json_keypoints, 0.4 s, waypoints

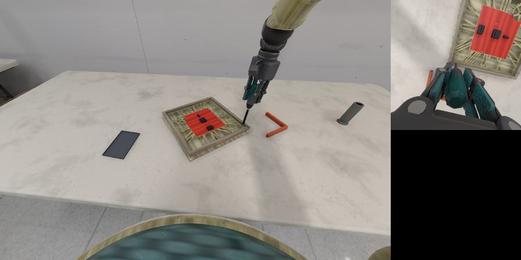R 666 -165 943, -3 5 -100, 83 55 0, 27. Base. Head 6 44. Camera 131 9 1259, 71 8 -70, 11 -99 0
{"arm": {"points": [669.2, -171.7, 1062.4, 645.9, -178.1, 942.5, 685.2, -152.2, 942.7]}, "base": [0.0, 0.0, 0.000], "head": [0.109, 0.775]}

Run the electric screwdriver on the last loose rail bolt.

{"arm": {"points": [669.3, -170.9, 1057.1, 655.7, -170.3, 937.4, 673.5, -158.6, 937.3]}, "base": [0.2, 0.0, 0.000], "head": [0.104, 0.776]}
